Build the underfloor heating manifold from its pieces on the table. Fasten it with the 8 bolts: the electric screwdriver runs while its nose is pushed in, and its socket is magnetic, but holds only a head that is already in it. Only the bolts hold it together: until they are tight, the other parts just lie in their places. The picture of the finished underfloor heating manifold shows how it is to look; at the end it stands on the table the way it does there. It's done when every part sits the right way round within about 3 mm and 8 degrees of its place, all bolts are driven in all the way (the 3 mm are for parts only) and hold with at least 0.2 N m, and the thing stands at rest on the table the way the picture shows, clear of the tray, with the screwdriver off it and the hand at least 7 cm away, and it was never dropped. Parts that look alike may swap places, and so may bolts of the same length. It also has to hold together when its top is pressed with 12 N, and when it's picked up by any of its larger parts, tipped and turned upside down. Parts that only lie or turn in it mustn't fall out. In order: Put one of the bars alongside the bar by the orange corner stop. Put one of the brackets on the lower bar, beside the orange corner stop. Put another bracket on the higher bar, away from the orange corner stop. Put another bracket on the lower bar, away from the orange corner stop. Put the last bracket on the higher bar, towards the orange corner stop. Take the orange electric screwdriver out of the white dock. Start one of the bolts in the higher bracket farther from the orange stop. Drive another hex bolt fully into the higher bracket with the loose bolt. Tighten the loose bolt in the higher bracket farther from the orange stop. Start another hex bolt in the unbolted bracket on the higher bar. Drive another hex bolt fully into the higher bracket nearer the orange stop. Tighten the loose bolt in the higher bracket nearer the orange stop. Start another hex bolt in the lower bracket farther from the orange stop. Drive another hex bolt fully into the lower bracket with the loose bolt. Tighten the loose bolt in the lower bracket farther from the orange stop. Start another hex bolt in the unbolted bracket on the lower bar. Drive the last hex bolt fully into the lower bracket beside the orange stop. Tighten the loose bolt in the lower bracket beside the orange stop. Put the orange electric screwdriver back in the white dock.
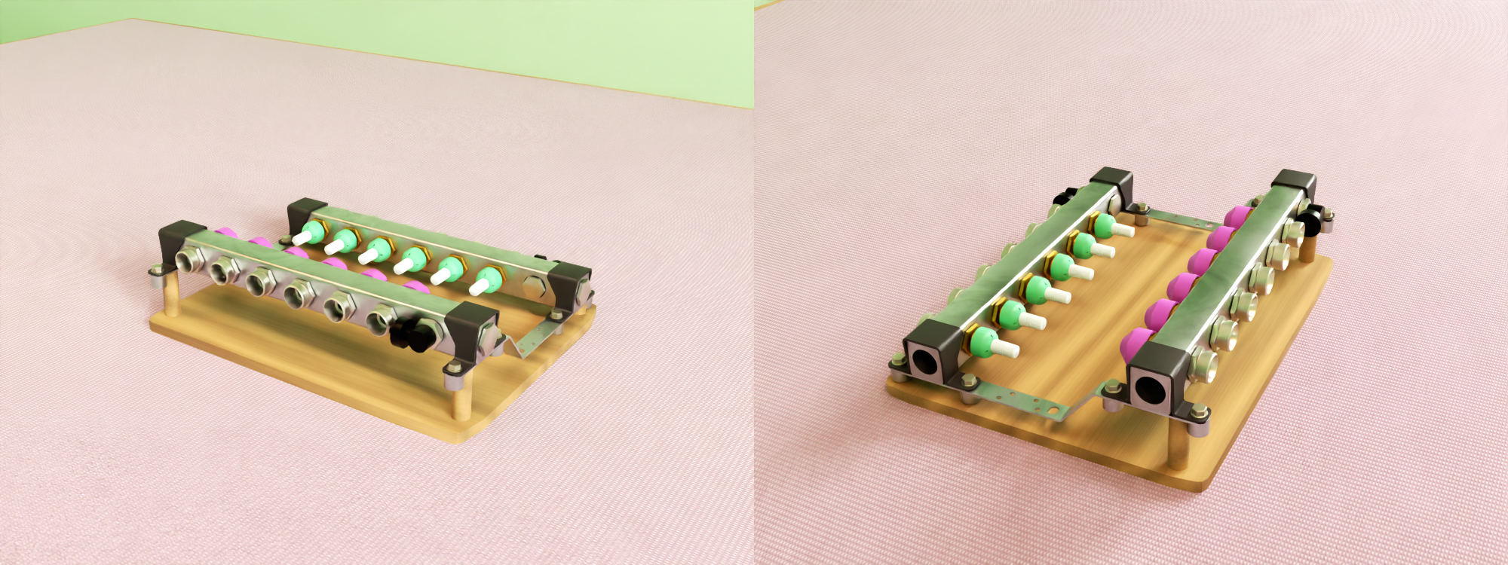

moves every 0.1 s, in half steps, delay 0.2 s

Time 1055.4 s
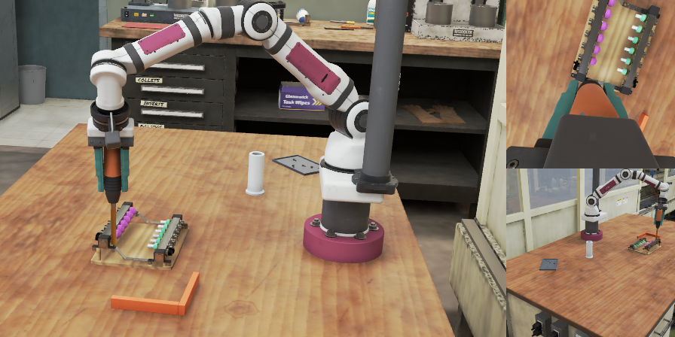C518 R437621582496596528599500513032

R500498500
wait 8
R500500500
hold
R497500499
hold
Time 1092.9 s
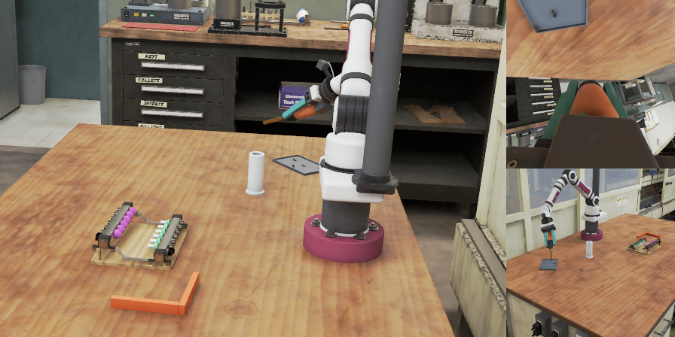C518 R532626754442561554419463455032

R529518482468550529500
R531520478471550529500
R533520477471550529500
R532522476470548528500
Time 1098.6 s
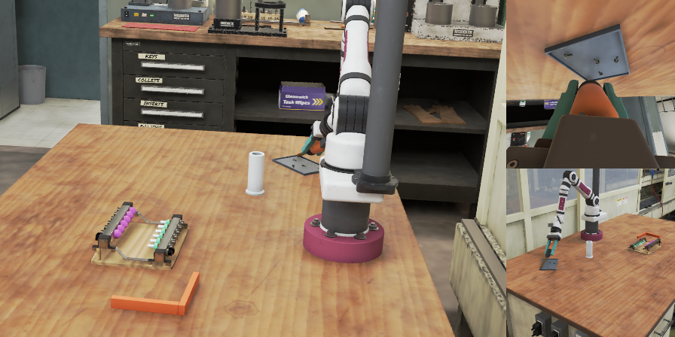C518 R547647744473565571404475487032

R498498501484530559500
R498498501485530556500
R498498501486528551500
R501498502489522540500
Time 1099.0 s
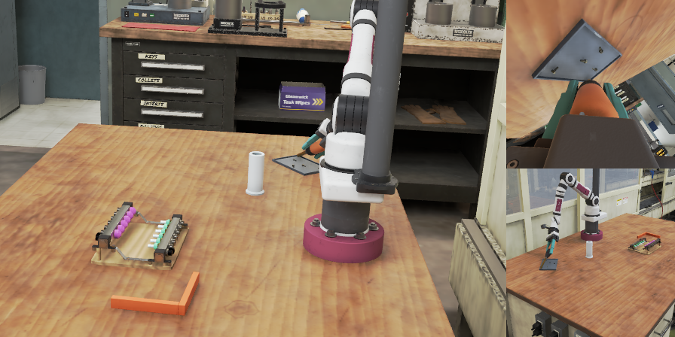C518 R546646744461559571423437510032

hold
R501500502499502498500
R501500502505490474500
R503502501509482457500
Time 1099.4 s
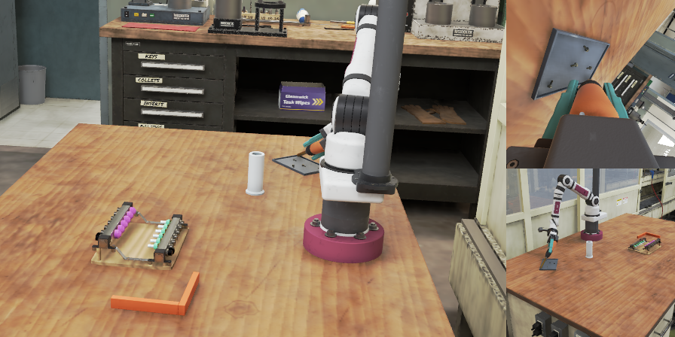C518 R546646744456553572442422522032

R503502501513476445500
R504502502516472441500
R506502501516470438500
R506502501516472441500
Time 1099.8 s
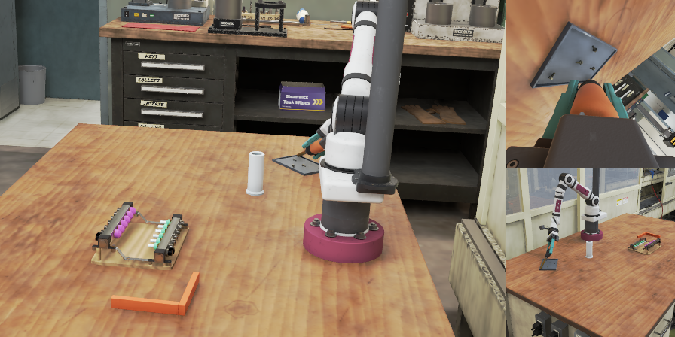C518 R546646744463561571419442507032

R504502502512476450500
R504500502509482461500
R503500501504490476500
R502498499
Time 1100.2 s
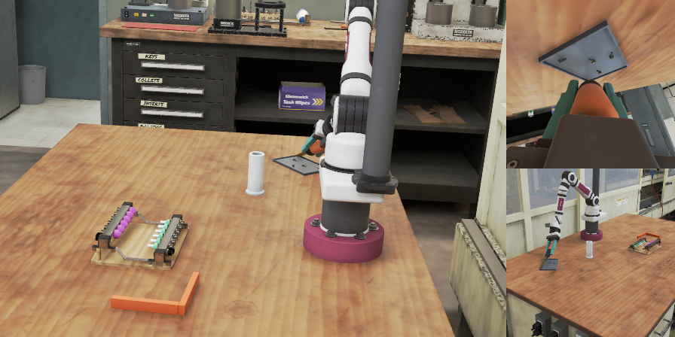C518 R547646744473565571404475486032

R501496494
R500494493
R498486492498502501500
R493478493495502503500
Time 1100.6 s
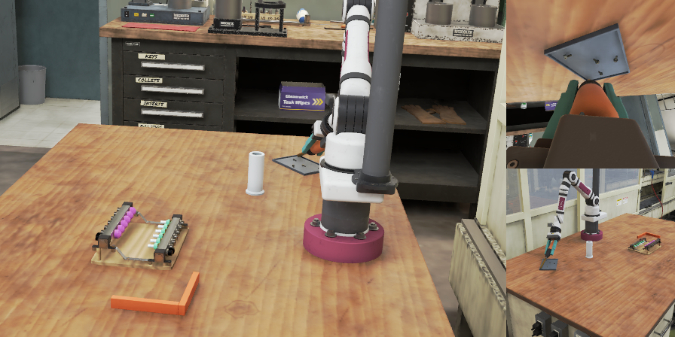C518 R547646744476566571403482484032

R489470493489504505500
R487468494487506506500
R488472496490506506500
R493482497493504504500
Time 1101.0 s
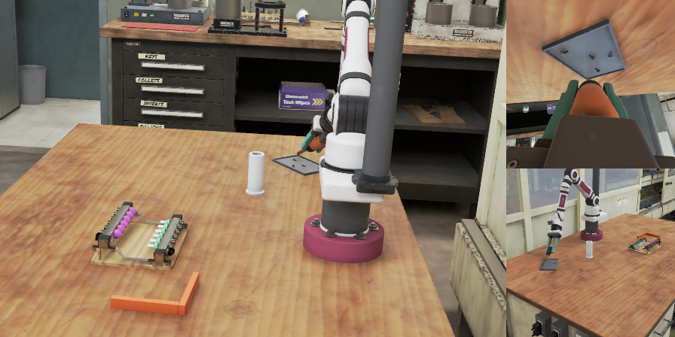C518 R545642742476570568403479487032

R497490499
hold
hold
hold
